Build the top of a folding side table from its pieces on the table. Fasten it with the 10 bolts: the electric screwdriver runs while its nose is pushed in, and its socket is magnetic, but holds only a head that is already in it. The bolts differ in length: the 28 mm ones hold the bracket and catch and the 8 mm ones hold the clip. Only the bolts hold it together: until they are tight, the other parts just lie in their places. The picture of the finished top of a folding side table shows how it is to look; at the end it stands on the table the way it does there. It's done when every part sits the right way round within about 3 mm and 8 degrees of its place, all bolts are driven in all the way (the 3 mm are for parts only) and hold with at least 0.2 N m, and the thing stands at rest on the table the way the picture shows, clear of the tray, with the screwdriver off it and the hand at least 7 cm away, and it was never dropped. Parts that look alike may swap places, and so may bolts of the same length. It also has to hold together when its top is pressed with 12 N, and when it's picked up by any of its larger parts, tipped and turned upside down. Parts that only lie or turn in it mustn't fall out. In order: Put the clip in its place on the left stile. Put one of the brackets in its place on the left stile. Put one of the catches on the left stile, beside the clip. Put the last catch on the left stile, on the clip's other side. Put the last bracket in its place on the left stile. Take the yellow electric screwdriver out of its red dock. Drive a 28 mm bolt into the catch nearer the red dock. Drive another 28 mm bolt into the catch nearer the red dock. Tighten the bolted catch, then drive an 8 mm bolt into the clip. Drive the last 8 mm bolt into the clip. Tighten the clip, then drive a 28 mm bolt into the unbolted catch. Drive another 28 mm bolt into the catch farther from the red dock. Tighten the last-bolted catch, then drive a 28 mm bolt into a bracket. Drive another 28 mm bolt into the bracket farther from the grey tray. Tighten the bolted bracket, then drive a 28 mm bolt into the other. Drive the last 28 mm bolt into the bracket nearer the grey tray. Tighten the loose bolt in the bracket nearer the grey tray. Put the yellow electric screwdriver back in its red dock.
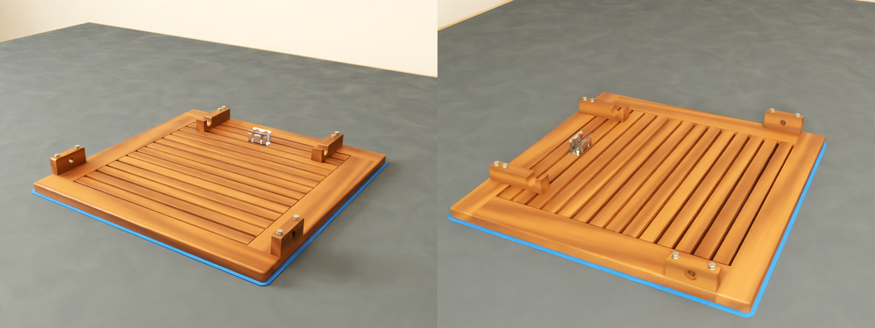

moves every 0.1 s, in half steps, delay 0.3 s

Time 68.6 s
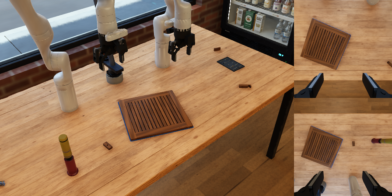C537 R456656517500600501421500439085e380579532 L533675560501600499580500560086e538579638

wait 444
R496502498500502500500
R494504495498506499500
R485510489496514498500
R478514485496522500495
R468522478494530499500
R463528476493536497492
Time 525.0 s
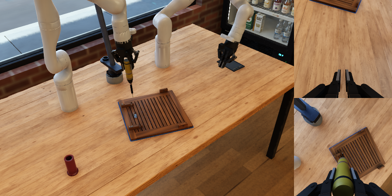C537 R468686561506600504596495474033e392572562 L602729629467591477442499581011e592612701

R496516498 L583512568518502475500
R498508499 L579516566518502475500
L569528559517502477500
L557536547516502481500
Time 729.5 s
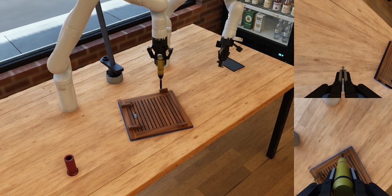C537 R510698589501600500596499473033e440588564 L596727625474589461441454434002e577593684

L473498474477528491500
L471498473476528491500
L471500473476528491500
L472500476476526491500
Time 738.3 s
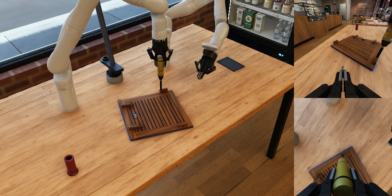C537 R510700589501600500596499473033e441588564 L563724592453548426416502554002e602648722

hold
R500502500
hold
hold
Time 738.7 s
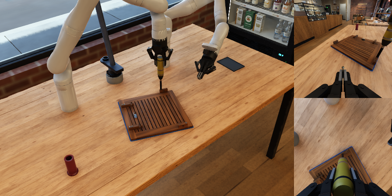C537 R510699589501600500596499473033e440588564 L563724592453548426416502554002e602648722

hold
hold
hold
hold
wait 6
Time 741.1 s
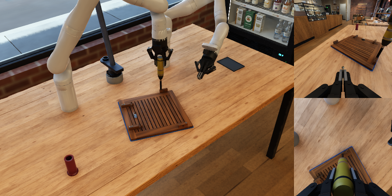C537 R510699589501600500596499473033e440588564 L563724592453548426416502554002e602648722

R506444496501500498500
R518444491504500495500
R536452484510500494500
R556466476515500492500
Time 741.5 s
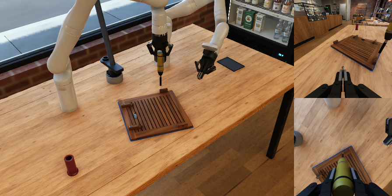C537 R510692589501600500596499473033e439587564 L563724592453548426416502554002e602648722

R573478468520500490500
R584480463524500487500
R591484462525500485500
R591484462526500483500e535534439
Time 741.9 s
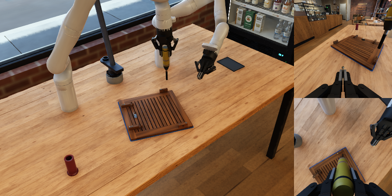C537 R518683585506600508596496473033e438586561 L563724592453548426416502554002e602648722

R589484462524500483500
R581488465522502486500
R569496475519500489500
R550508484513500491500
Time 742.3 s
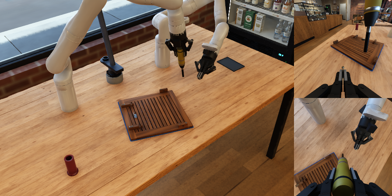C537 R537680577516596525596492473033e445593550 L563724592453548426416502554002e602648722

R531514495
R516512503
R507510508501500498500
R503506504
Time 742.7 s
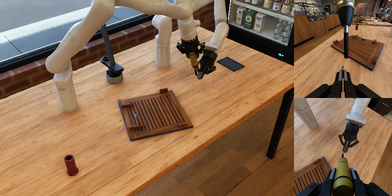C537 R549680573521591535595489472033e452601541 L563724592453548426416502554002e602648722

hold
hold
hold
hold
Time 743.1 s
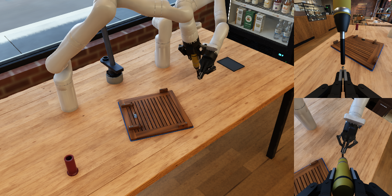C537 R551682573523590536595487471033e454602541 L563724592453548426416502554002e602648722

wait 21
R500500500
R502504501
R502506501502502501500
R501508503502506501500
R502504501505516504500
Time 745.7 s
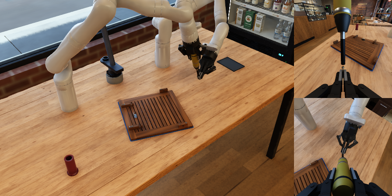C537 R551682574523590536595487471033e454602541 L563724592453548426416502554002e602648722

R502502501506524510500
R502502501507530512500
R502502501507532512500
R500500500507532512500
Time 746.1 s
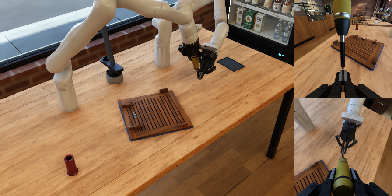C537 R551684574524590536593489466033e454602541 L563724592453548426416502554002e602648722

R500500500507532512500
R500500500507534512500
R500502500507534512500
R502502501507532512500e502500505
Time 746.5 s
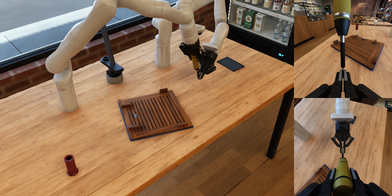C537 R551684574523590536582502443033e454602543 L563724592453548426416502554002e602648722

R502500501507532512500
R502500501507534514500
R500500500507534512500
R500498500507532512500 L500498500
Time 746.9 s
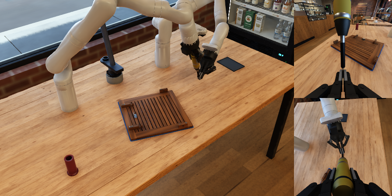C537 R551685574523590536566513426033e454601545 L563724592453548426416502554002e602648722

R500498500507532512500
R502498501507532512500
R501500503506530510500
R501500503504520506500
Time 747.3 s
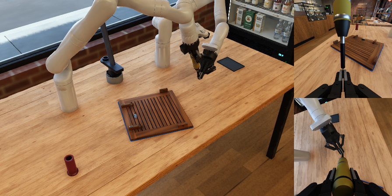C537 R551685574523591536545523413033e454601547 L563724592453548426416502554002e602648722

R501502503503512504500
hold
hold
hold
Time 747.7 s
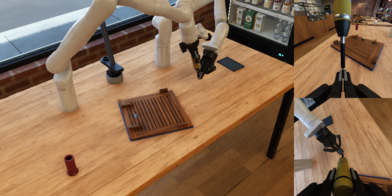C537 R551685574523591535527528408033e454600549 L563724593453548426416502554002e602648722

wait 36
L498500499498500499514
L498500499498500499507
L498498499500500500500
hold
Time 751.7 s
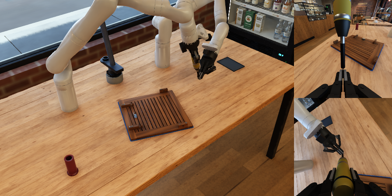C537 R551685574523591535525529408033e454600549 L563724593453548426416502554002e602648722

R501494498
hold
hold
L504500506
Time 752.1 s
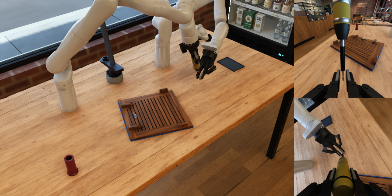C537 R551686575523591535525529408033e455600549 L562724592453548426416502554013e602648721

R500494500 L509496513
R493490501497498501500 L517490521
R485488504495494502500 L520480527501500498507
R469490514488490501500 L525472532506500496500
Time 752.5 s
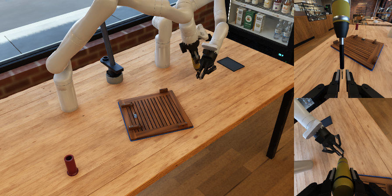C537 R551685574523591535525529408033e454600549 L563724593453548426416502554013e602648722

R453496524483484503500 L528464533512500494522
R440498533480480506500 L526454528518500491500
R434498533477478507500 L524446520522500486516
R432502532474476508500 L522446515526502483500
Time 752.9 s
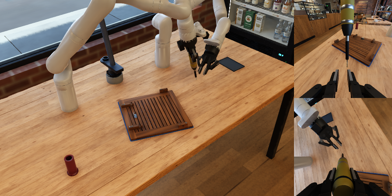C537 R548684575521592532528525408033e453598551 L567720598454550427416502554021e597643726

R433502534476476509500 L522448515527502484509
R431506534478476509500e478482536 L517450515528502482500
R432508532478476509500 L518448513526500482500
R442514530480478510500 L516452512526500483500
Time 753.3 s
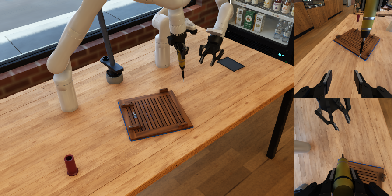C537 R533684583512598517544510411033e447592560 L573709604460567437416502554058e586618721

R452520526483482507500 L514458513524500487500
R469526514490490506500 L508468511518502491500
R484524506496494505500 L508478506512500493500
R493518501 L505490503
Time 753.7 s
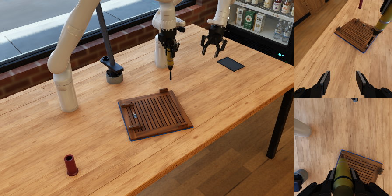C537 R521686589505600505556501417033e442589568 L576699607469580449416502555061e570596709

R497512501
hold
R500500500
hold
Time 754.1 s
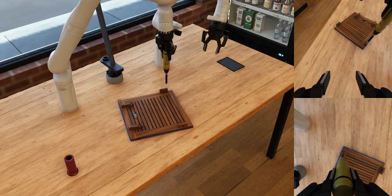C537 R517691591501600500561499421033e443589571 L578694608473587458416501555061e562589703

hold
hold
hold
hold
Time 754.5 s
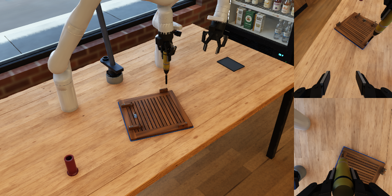C537 R517692591501600500561499421033e443589571 L578694608473586457416501555061e562589703

hold
hold
hold
hold
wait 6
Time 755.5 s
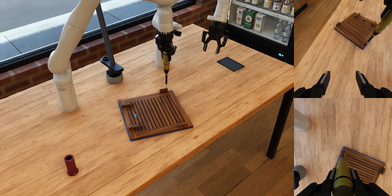C537 R517692591501600500561499421033e443589571 L578694608473586457416501555061e562589703

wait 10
R500502500
R500504500
R500506500
R502506501
R501506503
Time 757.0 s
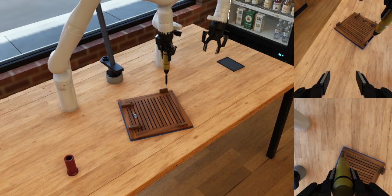C537 R517692591501600500561499421033e443589571 L578694608473586457416501555061e562589703

hold
hold
hold
hold
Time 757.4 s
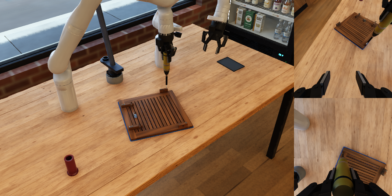C537 R517693591501600500561499420033e444590571 L578694608473586457416501555061e562589703

hold
hold
hold
hold
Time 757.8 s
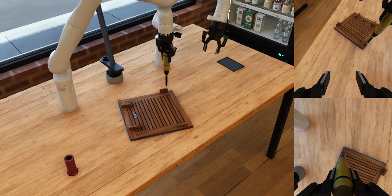C537 R517694591501600500561499421033e444590571 L578694608473586457416501555061e562589703

hold
hold
hold
hold
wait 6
